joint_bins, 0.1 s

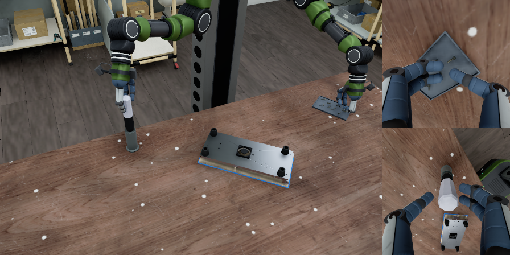R joints 76 10 100 21 -76 149, 239 -693 978, 0 1 -100, -72 69 1, 44, tips 0 -31 145, 12 30 147, -12 30 147. L joints -9 15 63 13 -52 152, 553 137 786, -17 12 -98, 84 -51 -21, 9, tips 0 13 130, 12 -12 131, -12 -12 131. Torso joints 743. Base. Camera 1071 -1044 1683, -59 44 -68, 59 81 2

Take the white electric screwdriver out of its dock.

128 127 121 129 136 125 89 128 128 128 128 128 128 128 128 128 128 128 128 128 128 128 17 128 128 128 128 128 128 128 128 128 128 128 128 128
